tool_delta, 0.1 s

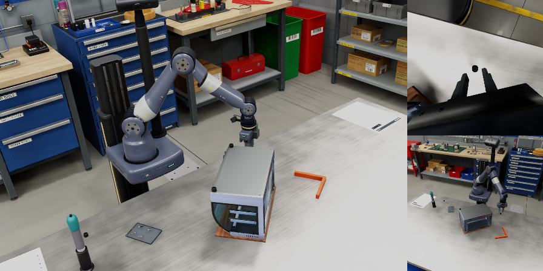R 119 1041 1643, 0 100 0, 44 0 90, 33. Base. Camera 1088, -4 50 87, 100 9 0

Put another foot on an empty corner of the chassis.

R501501506500500500500 B500500500
